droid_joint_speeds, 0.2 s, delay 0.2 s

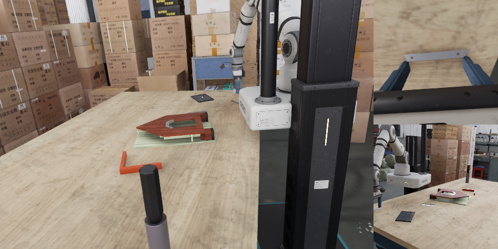R joints -15 52 91 0 37 -71, 631 153 30, 0 0 -100, 100 -7 0, 92. Torso joints 503. Base. Camera -1004 390 427, 94 5 -34, 2 -100 -8

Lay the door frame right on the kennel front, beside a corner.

[-0.19, -0.21, 0.09, 0.00, 0.11, 0.44, 0.19, 0.000, 0.000, 0.000, 0.00]
